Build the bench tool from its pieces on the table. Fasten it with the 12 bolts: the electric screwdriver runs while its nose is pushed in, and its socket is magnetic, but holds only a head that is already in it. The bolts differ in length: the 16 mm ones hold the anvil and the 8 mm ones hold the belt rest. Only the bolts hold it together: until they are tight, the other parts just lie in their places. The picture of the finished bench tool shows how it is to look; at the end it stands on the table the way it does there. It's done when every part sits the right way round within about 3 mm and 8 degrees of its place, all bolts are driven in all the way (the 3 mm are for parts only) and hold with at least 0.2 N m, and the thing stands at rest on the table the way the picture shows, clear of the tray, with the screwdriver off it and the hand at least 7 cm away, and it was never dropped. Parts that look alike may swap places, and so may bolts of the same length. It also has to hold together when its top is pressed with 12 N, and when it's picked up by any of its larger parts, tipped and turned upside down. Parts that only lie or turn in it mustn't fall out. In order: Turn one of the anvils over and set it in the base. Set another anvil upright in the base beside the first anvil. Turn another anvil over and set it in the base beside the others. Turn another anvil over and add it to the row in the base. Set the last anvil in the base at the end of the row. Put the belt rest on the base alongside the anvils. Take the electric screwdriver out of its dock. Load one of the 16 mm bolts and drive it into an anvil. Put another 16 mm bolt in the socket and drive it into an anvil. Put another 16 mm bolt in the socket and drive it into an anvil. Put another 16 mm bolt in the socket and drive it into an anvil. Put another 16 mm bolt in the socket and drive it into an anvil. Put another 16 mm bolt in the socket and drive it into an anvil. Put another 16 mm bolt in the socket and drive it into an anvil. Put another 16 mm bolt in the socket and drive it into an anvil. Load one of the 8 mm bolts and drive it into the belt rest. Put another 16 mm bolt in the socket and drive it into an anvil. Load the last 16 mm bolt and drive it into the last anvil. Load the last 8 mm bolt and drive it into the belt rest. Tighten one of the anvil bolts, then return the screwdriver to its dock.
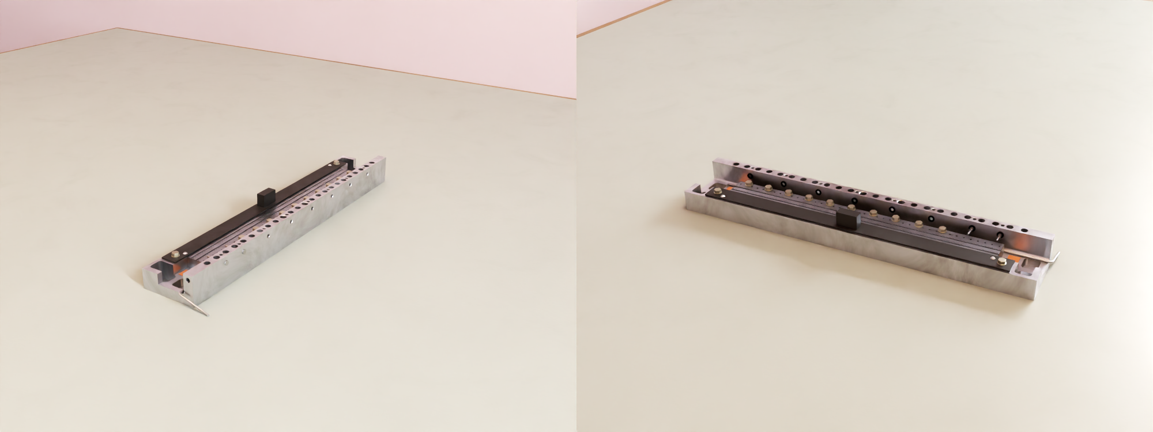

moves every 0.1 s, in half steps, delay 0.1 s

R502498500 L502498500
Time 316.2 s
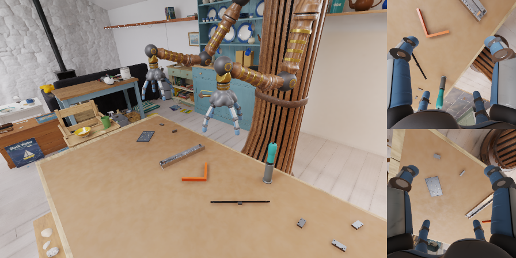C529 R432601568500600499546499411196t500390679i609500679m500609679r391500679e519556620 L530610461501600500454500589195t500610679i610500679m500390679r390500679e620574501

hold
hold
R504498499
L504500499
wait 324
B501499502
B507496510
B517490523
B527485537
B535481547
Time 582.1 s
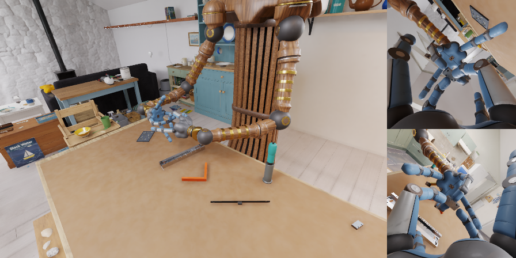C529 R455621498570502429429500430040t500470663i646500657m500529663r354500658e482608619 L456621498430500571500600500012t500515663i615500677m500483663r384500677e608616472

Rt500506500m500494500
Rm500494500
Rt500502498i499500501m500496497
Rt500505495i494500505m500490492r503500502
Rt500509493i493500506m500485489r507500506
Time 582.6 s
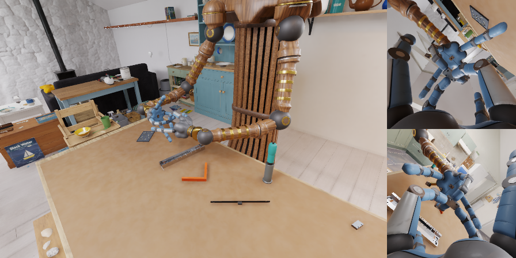C529 R455621499570502429429500430033t500473664i646500658m500525664r354500658e482607619 L456621498430500571500600500012t500515663i615500677m500483663r384500677e608616472

Rt500510493i492500506m500484489r508500506
Rt500511493i492500506r508500506
Ri492500506r508500506
Ri492500505r508500505
Ri492500505r508500505
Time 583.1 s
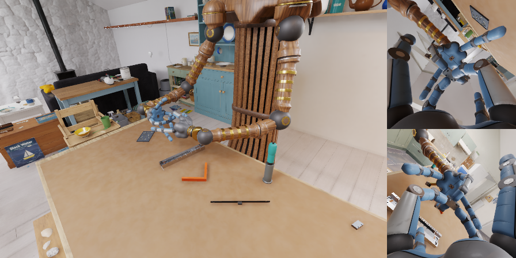C529 R455621499570502429429500430033t500473663i633500667m500525663r366500667e482608619 L456621498430500571500600500012t500515663i615500677m500483663r384500677e608616472

Ri492500505r508500505
Ri492500505r508500505
Ri491500505r509500505
Rm500484490 Lt500495496m500507495
Ri495500502r505500502 Lt500501500m500501500
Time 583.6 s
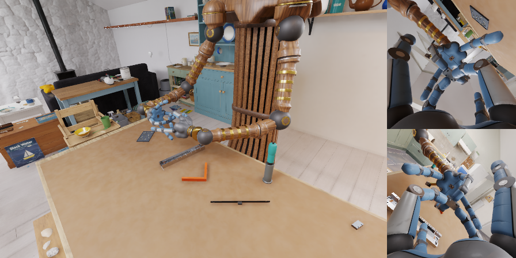C529 R455621499570502429429500430033t500473663i621500675m500525663r379500675e482607619 L456621498430500571500600500012t500515663i615500677m500483663r384500677e608616472

Ri496500501r504500502 Lm500499500
Ri497500501r503500501 Lt500502500m500498500
Lt500503500m500497500
Lt500506500i509500496m500494500r491500496
Lt500510500i519500490m500490500r483500491
Lt500511500i520500488m500490500r483500490
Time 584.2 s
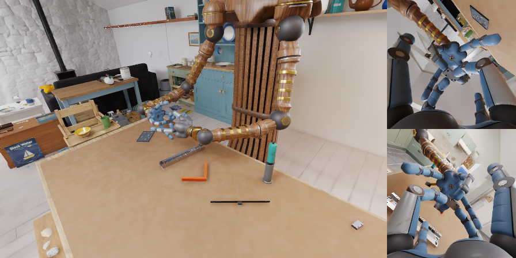C529 R455621499570502429429500430033t500473663i616500677m500525664r384500677e482608619 L456621498430500571500600500022t500521663i620500675m500479663r379500675e608616472

Li517500488r487500491
Lt500503500i513500490r489500492
Li509500493r488500491
Li506500496
Lr496500496
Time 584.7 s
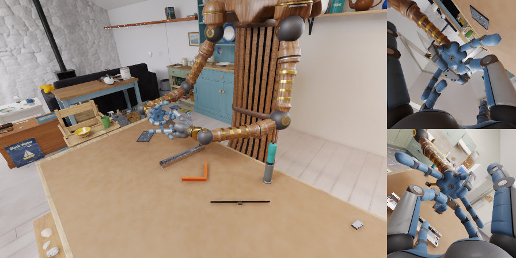C529 R455621499570502429429500430033t500473663i616500677m500525664r384500677e482608619 L456621498430500571500600500039t500530663i643500660m500471663r359500662e608616472

Li501500499r497500497
Lr496500496
Lr497500497
Lr495500496
Lr497500497
Lr496500496
Lr499500499
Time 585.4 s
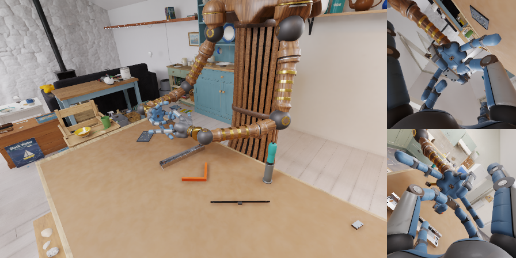C529 R455621499570502429429500430033t500473663i616500677m500525664r384500677e482608619 L456621498430500571500600500039t500530663i645500658m500470663r355500659e608616472

Lr499500499
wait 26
R499498506 L507500494t500501500m500499500
R487498517 L521500481
R481504527505500505500t500511492 L536500466t500503500m500497500
R491514524519500514500 L549498451e526504499
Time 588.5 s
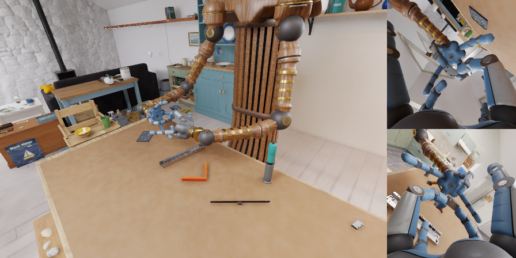C529 R453621501570502429429500430033t500473663i616500677m500525664r384500677e481607620 L459621495429500571500600500041t500531663i645500658m500470663r354500657e609617472

R512526516532500524500e484480540 L561498440499500494500t500503500m500497500
R533536501542502532500 L569500432498500482500
R547544492549502537500 L574500427496500470500
R552548487549502539500 L574502425494500462500e546480447
R552548487550504541500 L572504423495498458500
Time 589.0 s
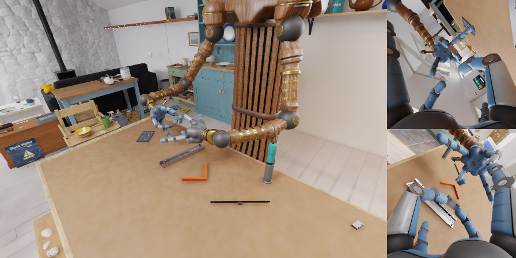C529 R459632503563545437427506431033t500473663i616500677m500526664r384500677e479603629 L476621477429512569516599498048t500534663i645500658m500467663r354500657e619618473

R552546487550506541500 L568504426493496457500e546464427
R552546487550506541500 L567502429492494455500
R554546486548506541500 L568504426492492455500
R554548486548506541500t500510493 L568504426491490457500e540456430
R552548485546508541500 L567502431491488459500
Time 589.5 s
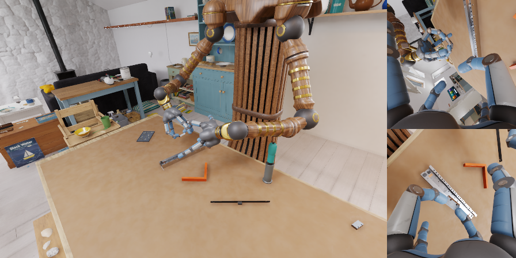C529 R472648500535587465421507438033t500473663i616500677m500526664r384500677e468595628 L494624457436544563555584496048t500534663i645500658m500466663r354500657e632609456

R552546483541508540500e474504397 L565502431492486461500
R546544486538506537500 L567506433490486461500
R539542490533506530500 L569506432490484461500e531450444
R525544495521504520500 L569504432488482462500
R515542501508502510500 L567502431486482462500
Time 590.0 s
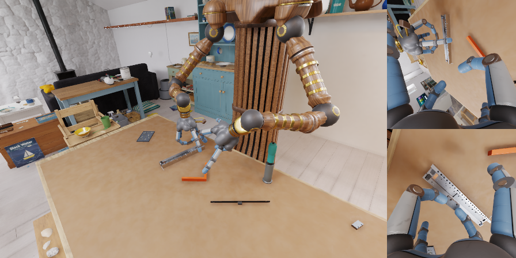C529 R483661497502600498416501445033t500473663i616500677m500525664r384500677e461595603 L513627437449571549582558501048t500534663i645500658m500466663r354500657e643597442

R505532505503500503500 L565502431486480462500
R501522504 L563504429486478464500e517450454
L563504429484478464500
L565504431485478466500
R500498502 L568508436486480472500
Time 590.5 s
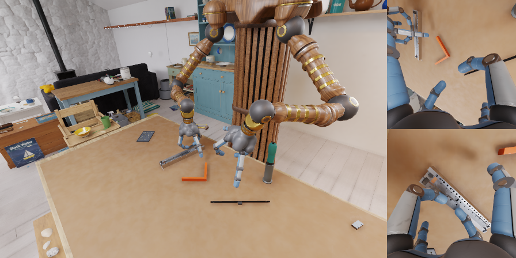C529 R484668497500600500416500445033t500473663i616500677m500525664r384500677e463597599 L532629416469590530595528514048t500534663i645500658m500466663r354500657e650585431

L573514440488484480500e530472489
L576518443491490486500
L579522447494492489500
L579522447494494491500
L580518442492494491500e536482507
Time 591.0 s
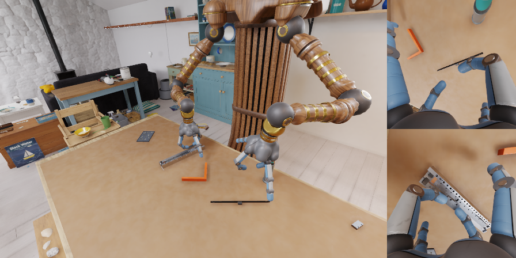C529 R484668497500600500416500445033t500473663i616500677m500525664r384500677e463597599 L553634399480596519596515525048t500534663i645500658m500466663r354500657e660579430

L578518443494494491500
L577520447494492491500
L580522452494492491500
L583518456494494491500e535486509
L588516461494494493500
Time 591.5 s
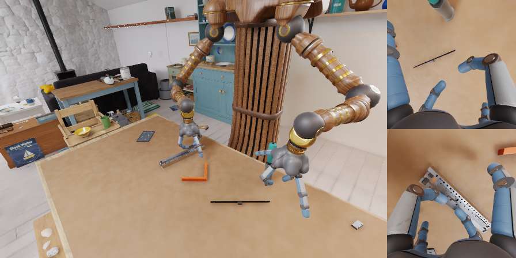C529 R484668497500600500416500445033t500473663i616500677m500525664r384500677e463597599 L575641384486598513595509530048t500534663i645500658m500466663r354500657e670576433

L591512466494494493500
L592512470494494493500e541486520
L592510472494494493500
L597510473495494495500
L597510477495494495500
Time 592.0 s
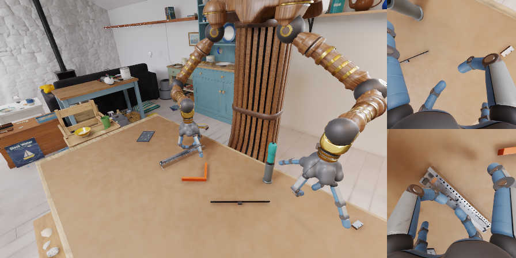C529 R484668497500600500416500445033t500473663i616500677m500525664r384500677e463597599 L601645374491599508594506535048t500534663i645500658m500466663r354500657e682572439

L597508475494494493500e538486523
L595508476494494493500
Rm499484489 L595510476495496495500
L595512478495496495500
L595510476494494493500e524484517
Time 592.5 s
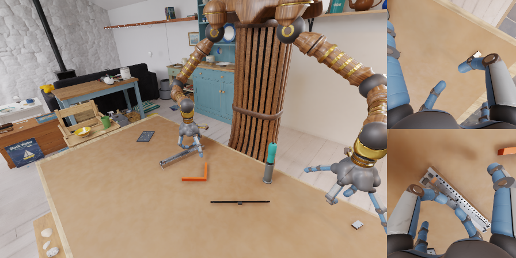C529 R484668497500600500416500445033t500473663i616500677m500525664r384500677e463597599 L628648367495600504592503539048t500534663i645500658m500466663r354500657e692570447

L589512475494494493500
L574526480495496495500
L553540489495496497500
L528546496
L508546500
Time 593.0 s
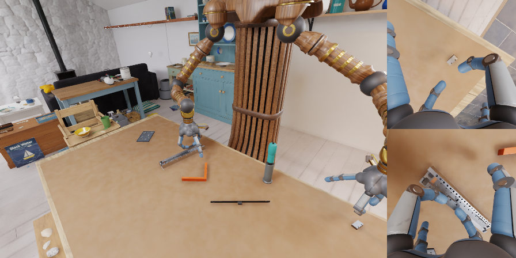C529 R484668497500600500416500445033t500473663i616500677m500525664r384500677e463597599 L648656361499600500590501543048t500534663i645500658m500466663r354500657e697569452

L498538502
L497524503
hold
L501500504
hold
